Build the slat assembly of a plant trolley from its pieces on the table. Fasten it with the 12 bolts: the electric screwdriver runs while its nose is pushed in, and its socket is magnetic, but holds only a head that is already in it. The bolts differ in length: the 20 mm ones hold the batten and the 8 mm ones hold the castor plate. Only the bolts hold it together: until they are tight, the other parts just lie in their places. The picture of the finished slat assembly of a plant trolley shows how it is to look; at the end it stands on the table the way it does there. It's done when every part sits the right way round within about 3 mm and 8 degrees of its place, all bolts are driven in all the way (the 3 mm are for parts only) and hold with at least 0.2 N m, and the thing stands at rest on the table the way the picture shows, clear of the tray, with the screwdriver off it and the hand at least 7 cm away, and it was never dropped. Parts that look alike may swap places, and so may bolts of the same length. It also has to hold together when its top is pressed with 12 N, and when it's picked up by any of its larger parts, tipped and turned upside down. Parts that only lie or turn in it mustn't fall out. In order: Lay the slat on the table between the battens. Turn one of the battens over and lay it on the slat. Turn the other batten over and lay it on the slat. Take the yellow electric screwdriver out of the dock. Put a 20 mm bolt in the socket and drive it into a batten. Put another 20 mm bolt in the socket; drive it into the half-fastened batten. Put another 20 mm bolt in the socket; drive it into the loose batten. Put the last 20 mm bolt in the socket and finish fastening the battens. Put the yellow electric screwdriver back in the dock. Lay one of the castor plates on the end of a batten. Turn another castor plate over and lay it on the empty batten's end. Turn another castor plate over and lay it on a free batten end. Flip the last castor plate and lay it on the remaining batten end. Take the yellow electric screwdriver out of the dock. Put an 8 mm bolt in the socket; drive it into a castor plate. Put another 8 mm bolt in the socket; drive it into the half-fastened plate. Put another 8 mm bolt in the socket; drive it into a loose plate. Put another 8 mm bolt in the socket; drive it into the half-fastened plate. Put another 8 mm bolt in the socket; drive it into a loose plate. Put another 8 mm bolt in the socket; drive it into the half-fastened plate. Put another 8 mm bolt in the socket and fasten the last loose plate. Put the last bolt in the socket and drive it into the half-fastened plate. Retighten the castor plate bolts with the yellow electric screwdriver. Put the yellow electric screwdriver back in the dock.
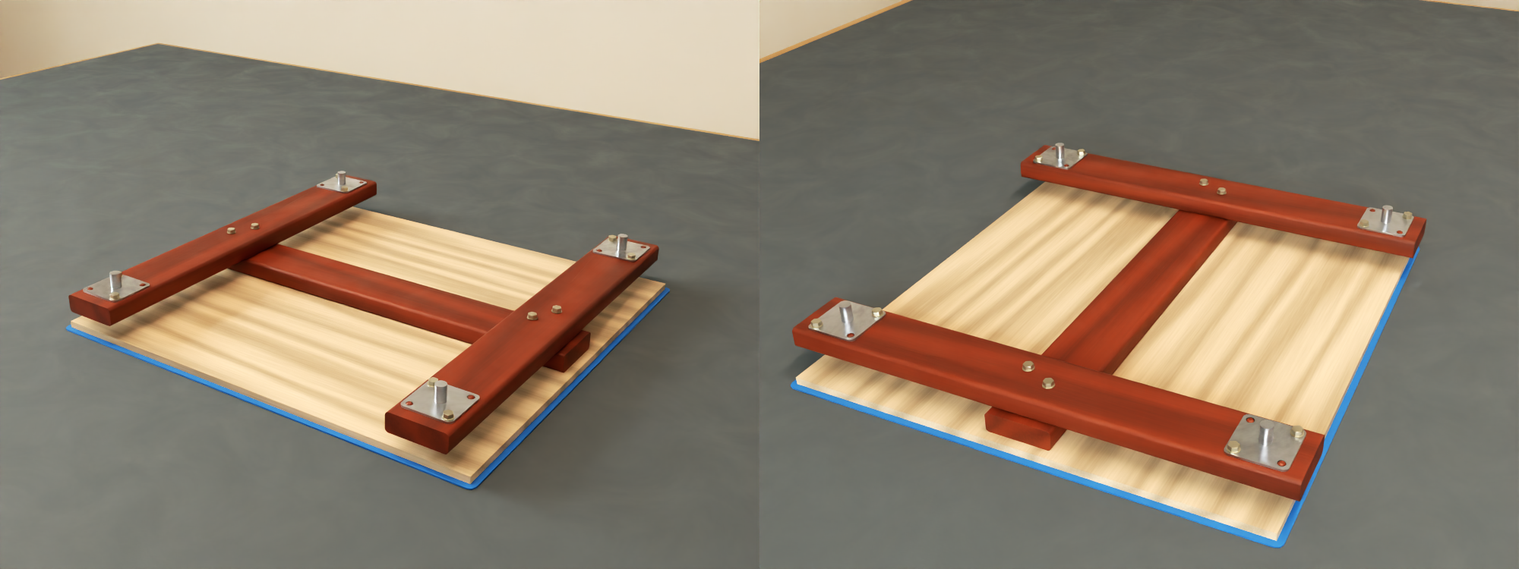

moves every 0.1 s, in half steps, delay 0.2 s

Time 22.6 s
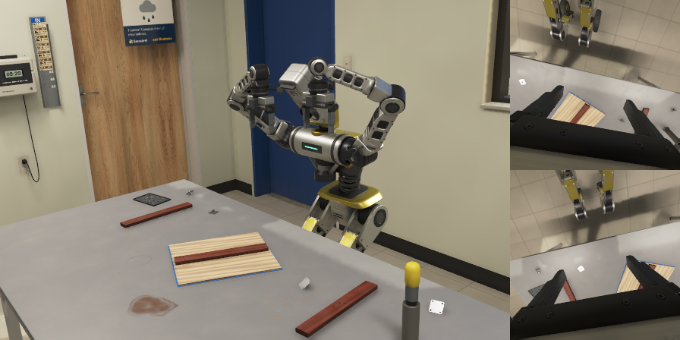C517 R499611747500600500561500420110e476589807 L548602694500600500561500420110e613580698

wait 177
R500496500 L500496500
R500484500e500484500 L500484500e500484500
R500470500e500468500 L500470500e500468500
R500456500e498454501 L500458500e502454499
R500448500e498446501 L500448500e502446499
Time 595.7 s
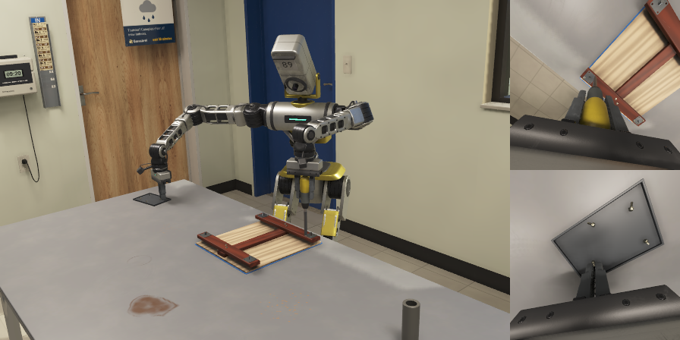C517 R387693794500600500448500585004e422612851 L532652661499600499408500539034e586594709

R500500500500500500495 L500510500
hold
hold
L500510500
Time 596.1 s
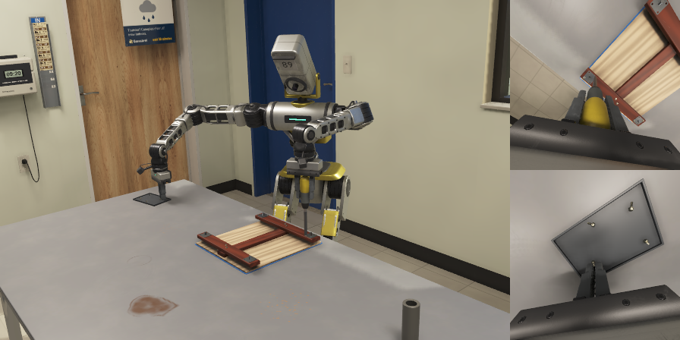C517 R387693794500600500448500585002e422612851 L532652661499600499408500539034e586594709

hold
hold
L500510500
hold
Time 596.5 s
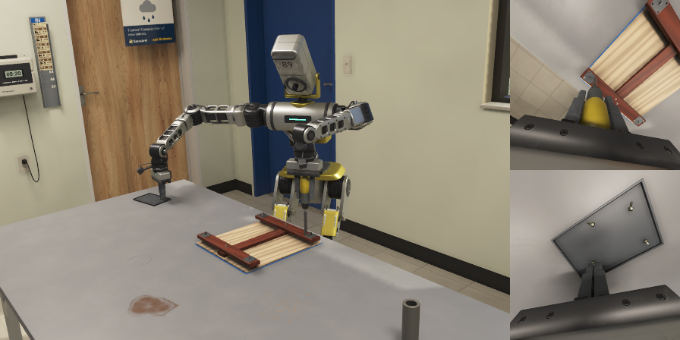C517 R387693794500600500448500585002e422612851 L532653661499600499408500539034e586594709

L500512500
hold
hold
hold
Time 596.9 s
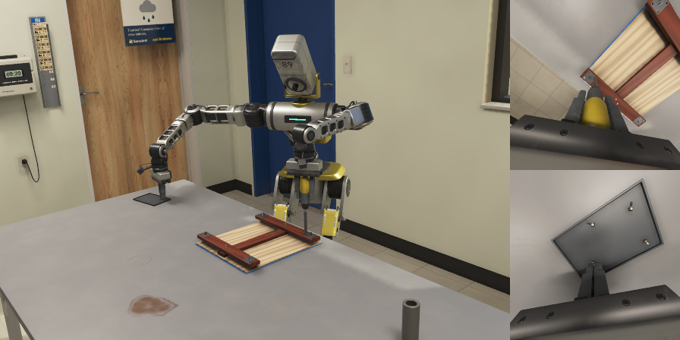C517 R387693794500600500448500585002e422612851 L532653661499600499408500539034e586594709

hold
hold
hold
hold
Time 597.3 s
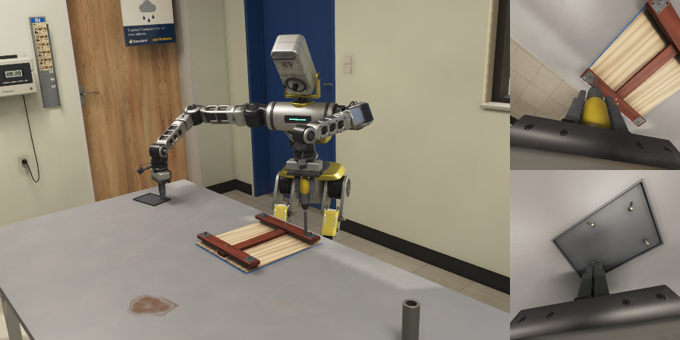C517 R387693794500600500448500585002e422612851 L532653661499600499408500539034e586594709

hold
hold
hold
hold
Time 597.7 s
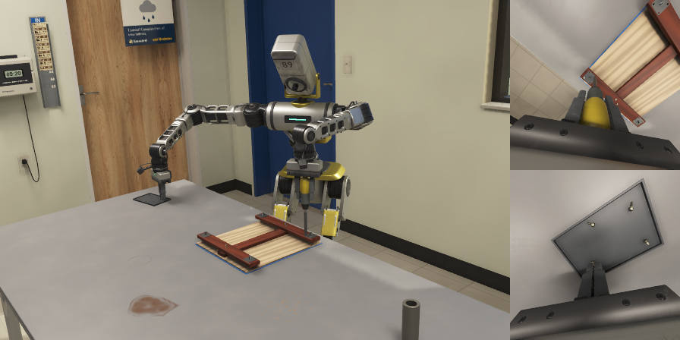C517 R387693794500600500448500585002e422612851 L532653661499600499407500538034e586594709

hold
hold
hold
hold
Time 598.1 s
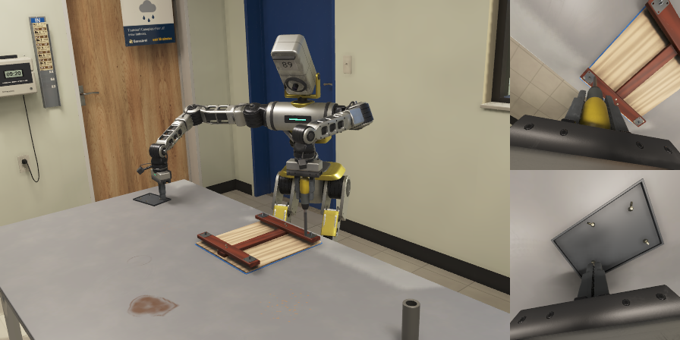C517 R387693794500600500448500585002e422612851 L532653661499600499408500538034e586594709

hold
hold
hold
hold
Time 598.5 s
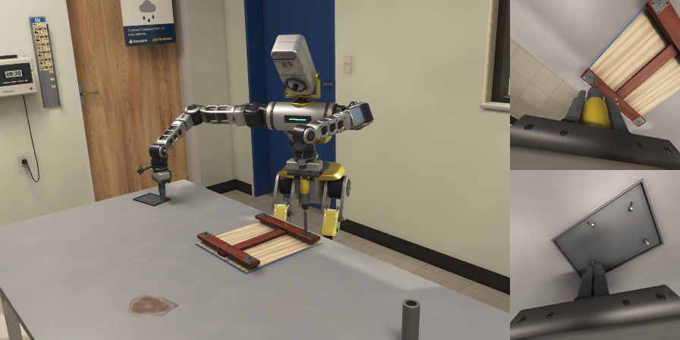C517 R387693794500600500448500585002e422612851 L532653661499600499408500539034e586594709

hold
hold
hold
hold
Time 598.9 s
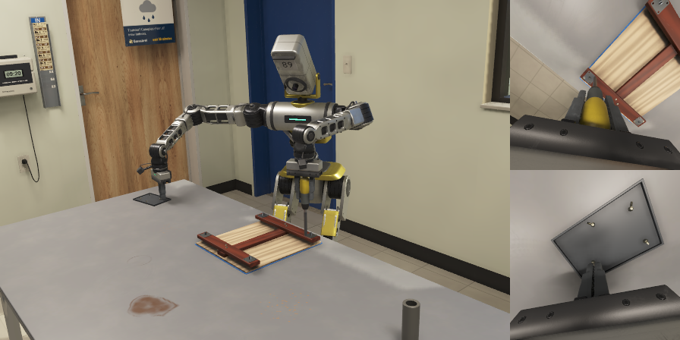C517 R387693794500600500448500585002e422612851 L532653661499600499408500539034e586594709

hold
hold
hold
hold
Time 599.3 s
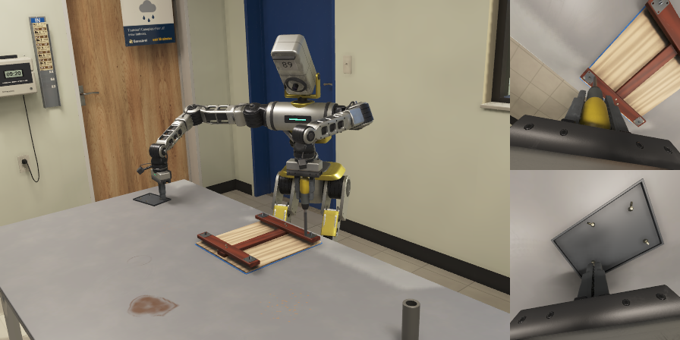C517 R387693794500600500448500585002e422612851 L532653661499600499408500539034e586594709

hold
hold
R500490500 L503504500
R502478499 L503496500
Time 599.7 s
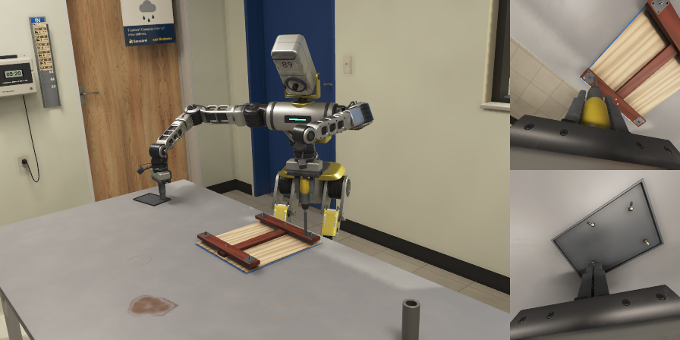C517 R387693794500600500448500585002e422612851 L532653661499600499408500539034e586594709

R510466493499494496500 L503492500
R521462485497488492500 L500488500
R544466468493476488500 L500482500
R570478454489464481500 L500474503
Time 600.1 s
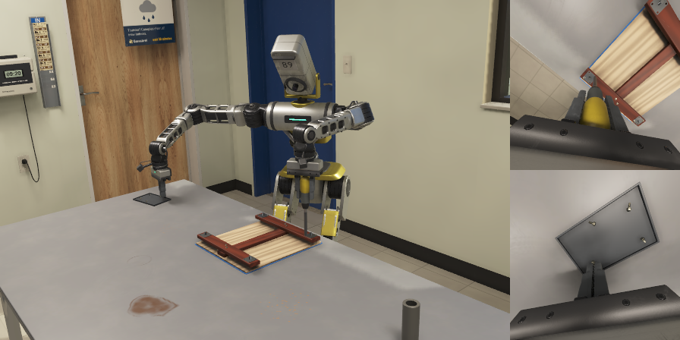C517 R388689794501600500447501585002e423611852 L532652661499600499408499539034e587594709

R586486442485458476500 L495468506
R590490440482454476500 L492456513
R591490439479454478500 L483452535
R591490439476454478500 L472458560
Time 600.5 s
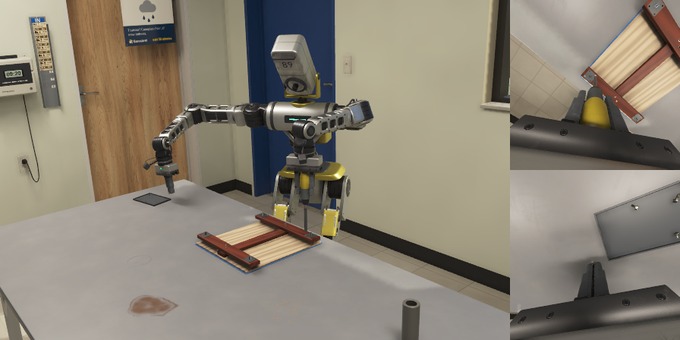C517 R401684784514599494430514570002e423611851 L532648661499600499408500539034e586592710

R590488440475456479500 L463466579
R589488438473456480500 L460470584
R591488439470456480500 L460470584
R591488439469458481500 L457468583
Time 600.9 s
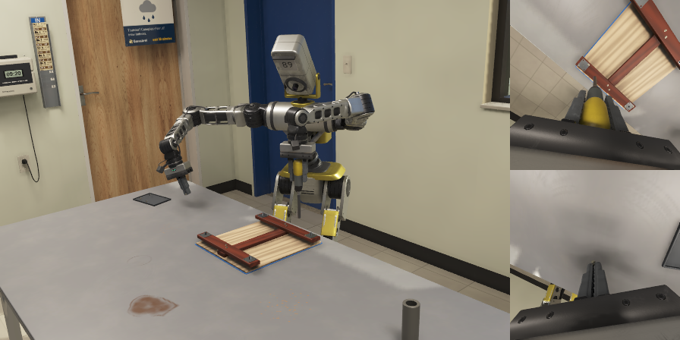C517 R420682771533593486415536538002e421613846 L526639673499600499408500539034e588585711

R592486440467460482500 L457466583
R592484440465462483500e493510463 L460468584e479468518
R591484439461464484500 L462470584
R589482438459464485500 L464470583
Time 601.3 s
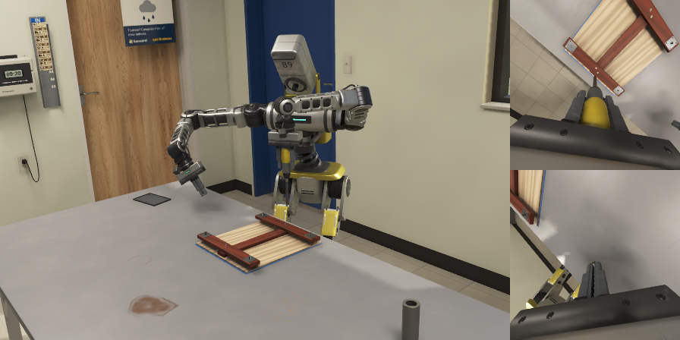C517 R440679758551584480415552501002e419616839 L517633690499600499408500539034e586580714

R588484441459466485500 L466472579
R587484439458468486500 L468476575
R587484439455470486500 L479492552502500499500
R585484440453472487500 L489510525
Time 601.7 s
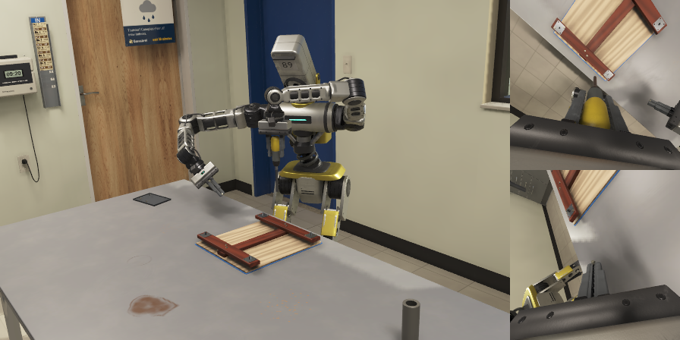C517 R459675745566570473426556463002e418620830 L509627708499600499408500539034e581573718

R584484442452474488500 L497516507
R584484442450476489500 L500508500
R585484443450478489500
R585482443449480490500
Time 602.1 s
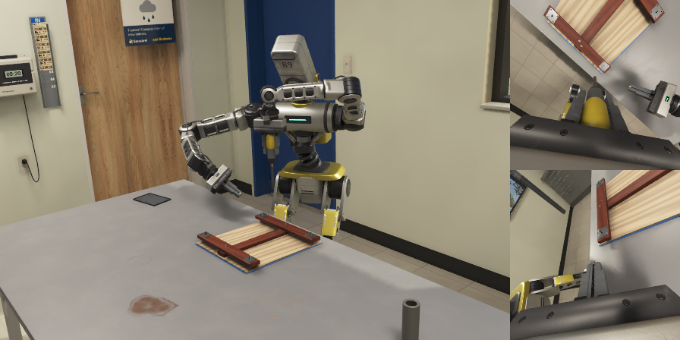C517 R477672732578553468442544431002e420628819 L506628715500600500408500539034e579573719

R583480444450484492500
R580480447451486491500
R564484459461490494500e531538458
R544490473474494494500
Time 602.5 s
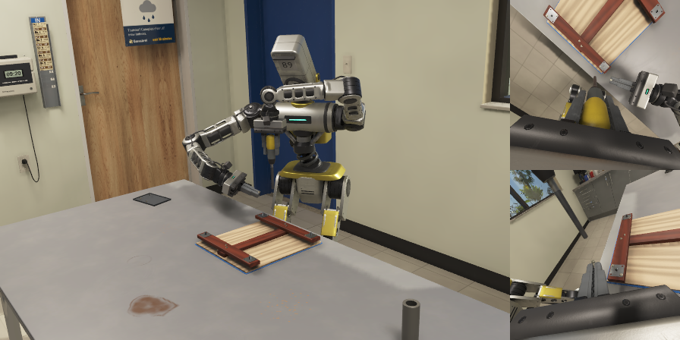C517 R493669722586537465455522413002e425639808 L506628715500600500408500539034e579573719

R524494485486498498500
hold
hold
hold
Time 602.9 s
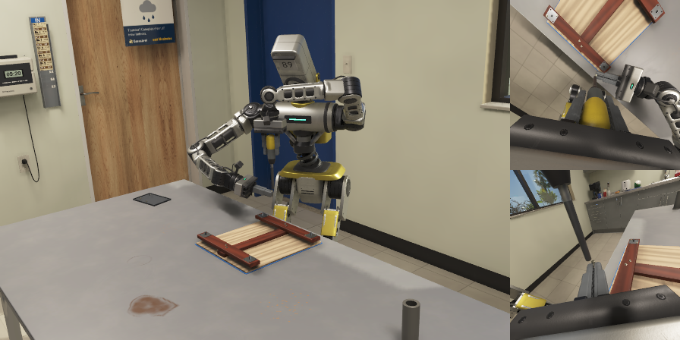C517 R506666714590523463462500408002e430646801 L506628715500600500408500539034e579573719

hold
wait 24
L497500492
L495500489
L496502491
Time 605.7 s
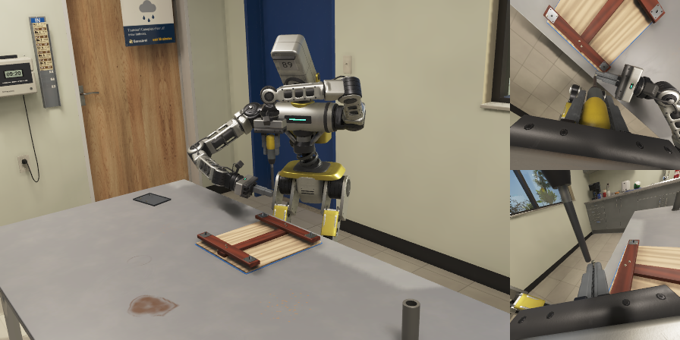C517 R506666713590523463461500408002e430645801 L506628715500600500408500539034e579573719

L498504497
L500504500
L500504500
L500506500
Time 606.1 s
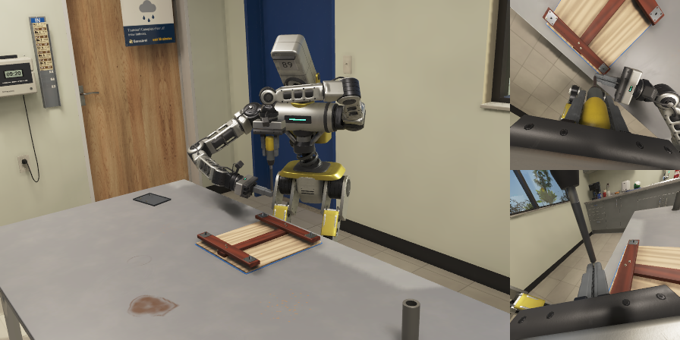C517 R506666714590523463461500408002e430645801 L506628713500600500408500539034e578573719

L502508499
hold
L500508500
hold
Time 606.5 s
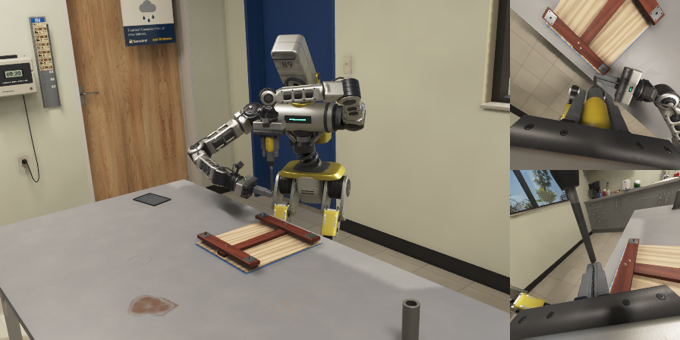C517 R506666714590524463461500408002e430645801 L506629713500600500408500539034e578574719

L501508502
L501508502
L502508499500500500500
hold
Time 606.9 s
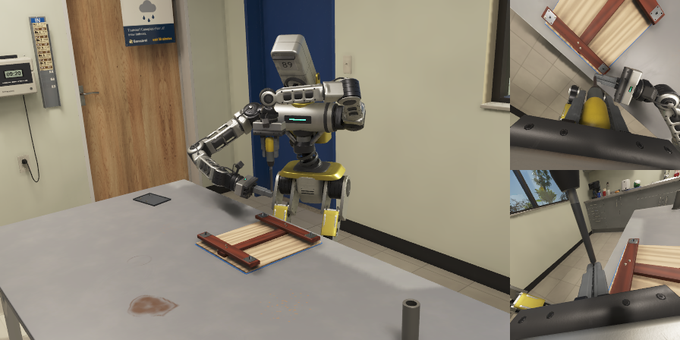C517 R506666713590524463461500408001e430645801 L506629714499600500408500539034e578574719

hold
L498506501
hold
hold
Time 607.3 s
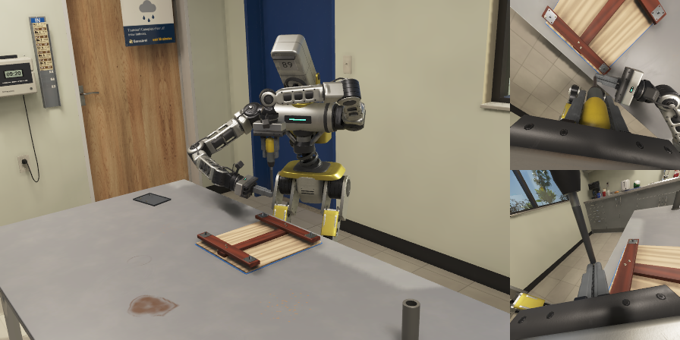C517 R506666713589524462461500408002e430645801 L506630713500600500408500539034e578574719

hold
hold
hold
hold
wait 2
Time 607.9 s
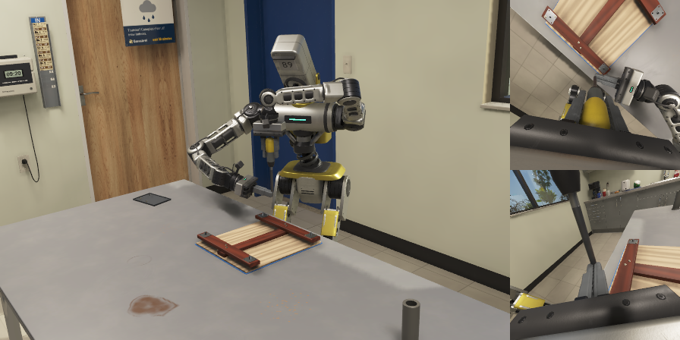C517 R506666713590524462461500408001e430645801 L506630713500600500408500538034e578574719

hold
hold
hold
hold
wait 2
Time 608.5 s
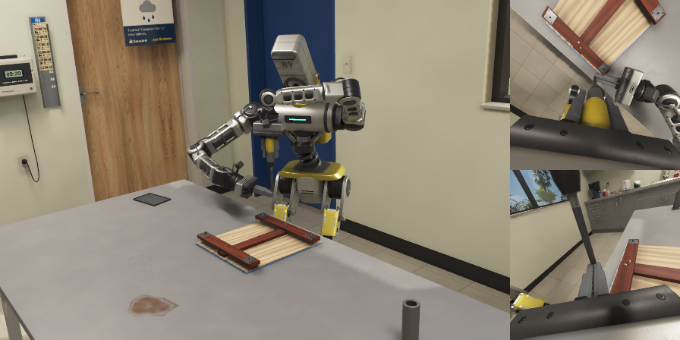C517 R506666713590524462461500408001e430645801 L506630713500600500408500539034e578574719

hold
hold
hold
hold
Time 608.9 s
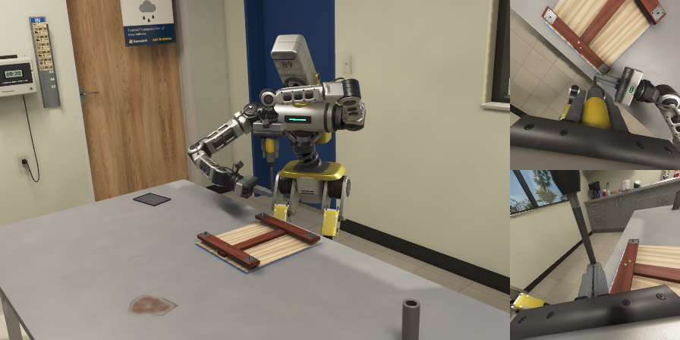C517 R506666713590524462461500408002e430645801 L506630713500600500408500538034e578574719

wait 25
L500500500
R500498500499500498515 L500498500
R500498500499500498509 L501498502
L500498503
hold
R495502504
